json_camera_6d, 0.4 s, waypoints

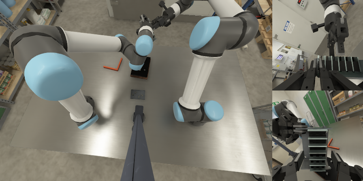R 115 -432 743, -82 57 4, -36 -56 74, 71. L 66 -412 663, 11 -78 61, 48 58 65, 5. Camera 838, 0 -36 -93
{"right": {"position": [0.115, -0.432, 0.743], "rotation": [-0.446, -0.597, -0.666, -0.360, -0.562, 0.745], "gripper": 0.071}, "left": {"position": [0.066, -0.412, 0.663], "rotation": [0.869, -0.223, -0.442, 0.483, 0.583, 0.653], "gripper": 0.005}}

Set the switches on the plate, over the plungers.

{"right": {"position": [0.095, -0.418, 0.745], "rotation": [-0.446, -0.598, -0.666, -0.360, -0.562, 0.745], "gripper": 0.071}, "left": {"position": [0.067, -0.411, 0.661], "rotation": [0.872, -0.216, -0.440, 0.476, 0.587, 0.655], "gripper": 0.000}}
